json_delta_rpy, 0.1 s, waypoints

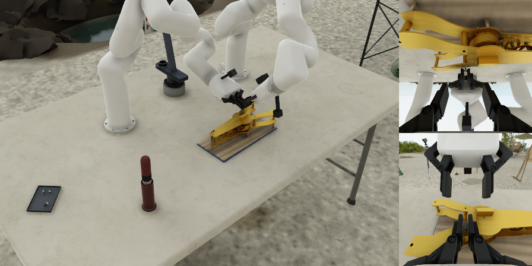R 377 44 111, 97 5 -24, 5 -100 0, 8. L 436 45 156, -67 0 -74, 0 -100 0, 60. Camera 1324 -1012 1020, -60 53 -60, 65 76 2

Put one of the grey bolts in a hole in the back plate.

{"right": {"position": {"x": 0.1, "y": 0.0, "z": -0.5}, "rotation": {"roll": 0.2, "pitch": 0.0, "yaw": -0.8}, "grip": 0.07}, "left": {"position": {"x": -0.2, "y": -0.2, "z": -0.2}, "rotation": {"roll": 0.1, "pitch": -0.2, "yaw": 0.5}}}
